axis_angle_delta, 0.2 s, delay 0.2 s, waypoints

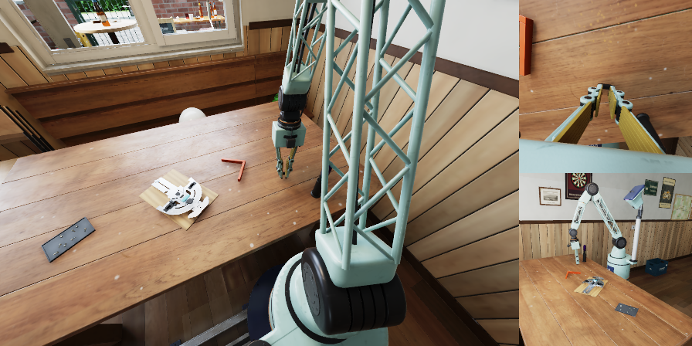R 490 -163 814, -15 6 -99, -34 -94 -1, 17. Base. Head -25 49. Camera 50 176 1438, 59 -28 -76, -43 -90 0

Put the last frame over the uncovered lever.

position: 2.4 8.0 1.2; rotation: 0.01 -0.03 1.00 29.6; gripper: 0.0
base: 0.0 0.0 0.0
